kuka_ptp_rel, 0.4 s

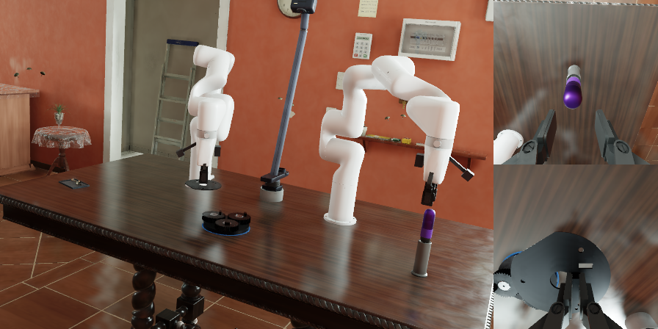R joints 0 -16 34 145 11 49 83, 360 -122 146, -1 -1 -100, -84 -54 1, 8. L joints 12 2 -60 112 2 67 -138, 384 683 252, 0 -1 -100, 100 3 0, 52. Camera 1949 877 649, -86 -45 -23, -48 88 9

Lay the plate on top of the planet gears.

R: PTP_REL {A1 0.46, A2 19.97, A3 6.96, A4 -13.94, A5 -17.02, A6 -2.36, A7 20.32}
R: GRIP(0.0)
